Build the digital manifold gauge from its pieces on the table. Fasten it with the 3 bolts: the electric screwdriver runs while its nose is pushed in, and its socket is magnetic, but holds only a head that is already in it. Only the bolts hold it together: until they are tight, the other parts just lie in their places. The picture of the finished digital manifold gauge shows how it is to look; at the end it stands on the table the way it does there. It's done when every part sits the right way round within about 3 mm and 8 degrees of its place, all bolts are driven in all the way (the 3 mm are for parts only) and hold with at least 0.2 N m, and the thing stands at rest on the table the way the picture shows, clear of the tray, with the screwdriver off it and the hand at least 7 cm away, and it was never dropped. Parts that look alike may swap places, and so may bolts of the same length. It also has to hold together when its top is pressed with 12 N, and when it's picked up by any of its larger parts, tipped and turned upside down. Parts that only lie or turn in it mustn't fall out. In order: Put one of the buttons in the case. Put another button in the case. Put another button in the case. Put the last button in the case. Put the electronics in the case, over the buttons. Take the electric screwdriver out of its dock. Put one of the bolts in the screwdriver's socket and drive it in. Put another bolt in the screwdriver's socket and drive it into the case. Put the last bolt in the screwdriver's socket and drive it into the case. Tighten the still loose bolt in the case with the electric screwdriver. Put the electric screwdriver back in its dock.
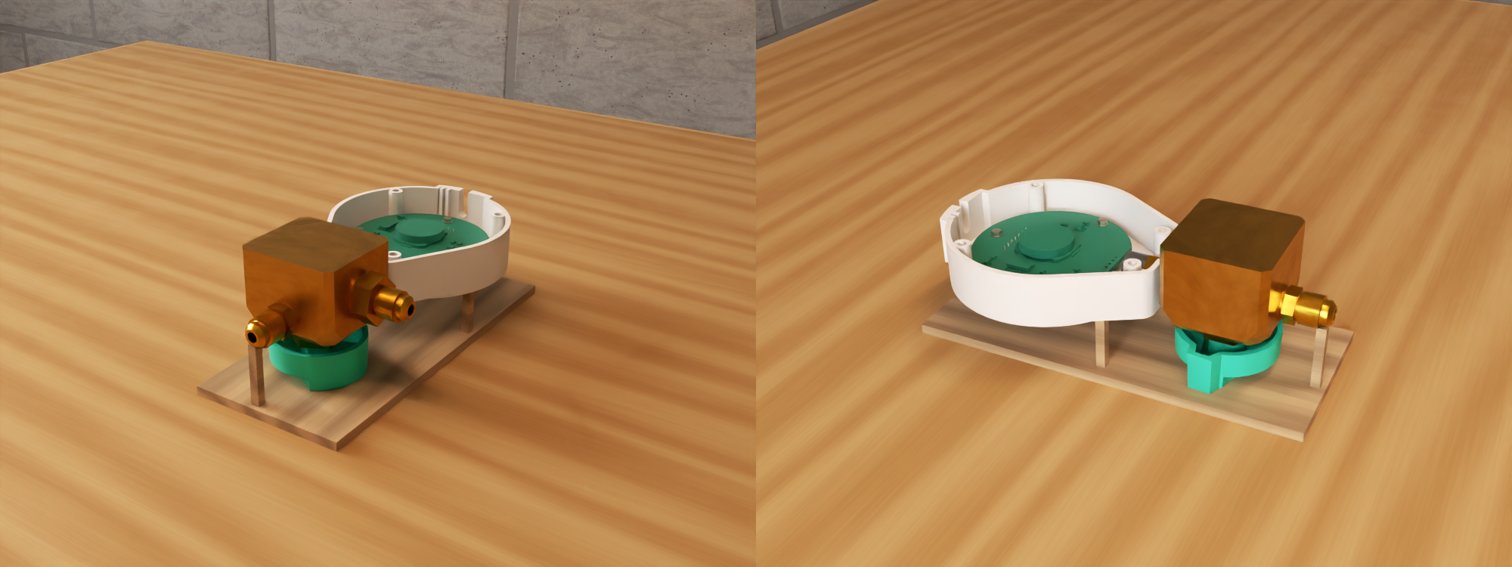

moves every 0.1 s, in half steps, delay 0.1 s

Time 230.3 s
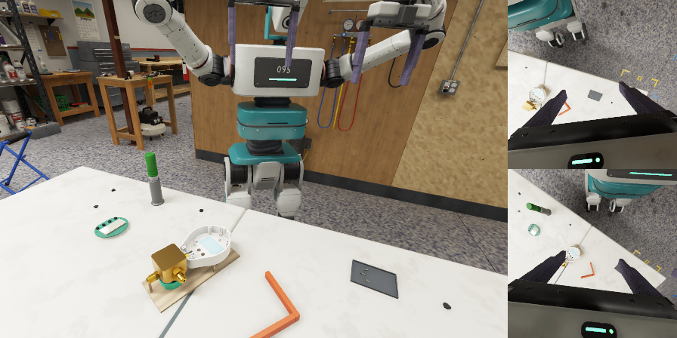C527 R502508413500600500600500505128e437475423 L582516414500600501600500505128e634480458

R493500504 L494500497 B511499423
B511499424
R503500501 L502498503 B511500427
R505500497500498500500 L506498503498498501500 B511500432
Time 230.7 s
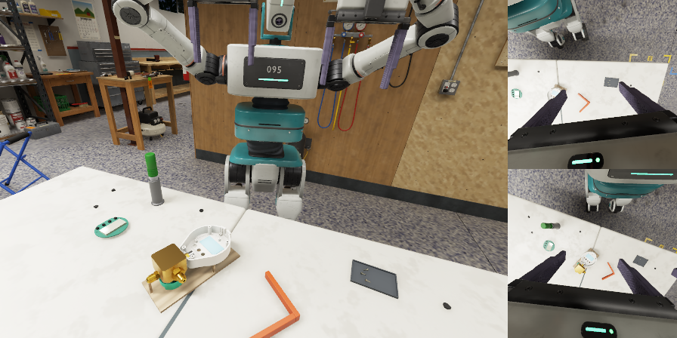C527 R479508416500600500598500479128e418476441 L557516396501600501598500479128e618480426

R510500494500496500500 L514500504498496501500 B510499437
R512500493500496500500 L516500504500496500500 B508499444
R514500492500494500500 L517500506500494500500 B507500452
R517498490500494500500 L524500505500494500500 B506500461
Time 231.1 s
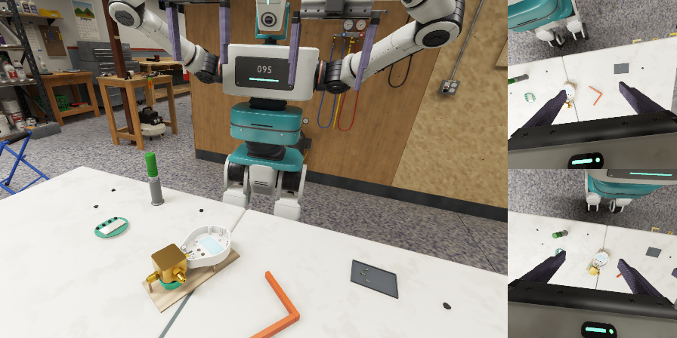C527 R465508420500600500593500463128e409476456 L538516387501600501593500462128e603481405

R521498485501492502500 L532500502500492500500 B505500471
R522500482501492502500 L533500504500492500500 B503500482
R522500482500492500500 L534500506500492500500 B501500492
R523500484499492498500 L534500506500492500500e530502512
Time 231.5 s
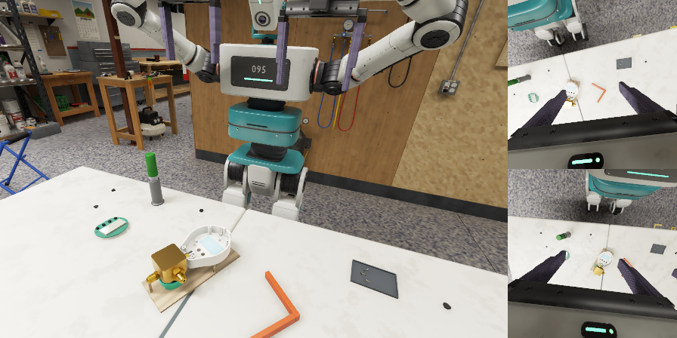C527 R461508420500600501591500459128e409475461 L533516384501600500591500459128e598482396

R519500489500492500500 L528500504500492500500
R512500493 L515500503
R504500495500498500500 L507500500500498500500
hold
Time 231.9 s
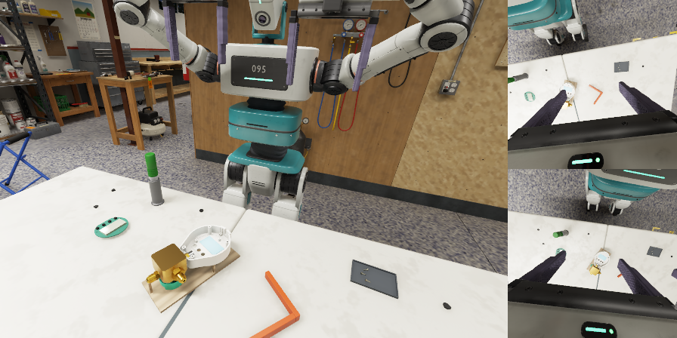C527 R465508418500600501593500464128e412474458 L538516385500600500593500463128e603482398

R500500500
R502500499
L500500500
hold
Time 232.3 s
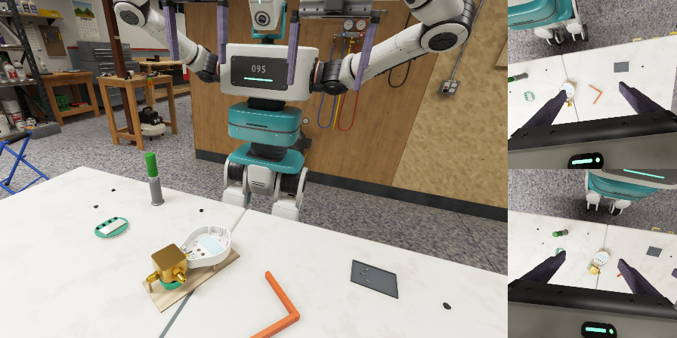C527 R465508417500600501593500464128e412474458 L538516385500600500593500464128e604483398

hold
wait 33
R497504502500502500493
R489512504500506500500e488500512
R479522508500512500486e479498527
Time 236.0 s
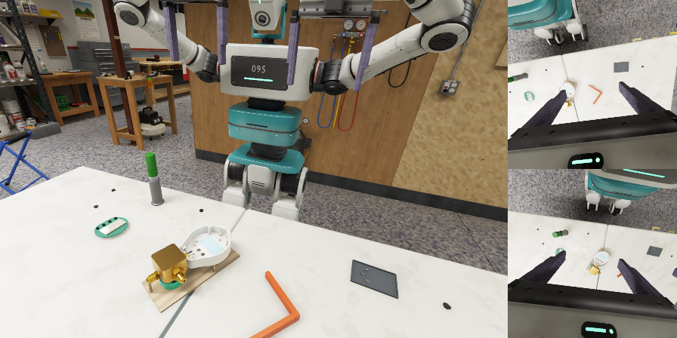C527 R465509418500600501593500463128e412475458 L539516385500600500593500464128e604483398

R469534514500520500500e468494544
R456548519500526500494e460492558
R446562523500532500500e455500566
R438570525500538500493
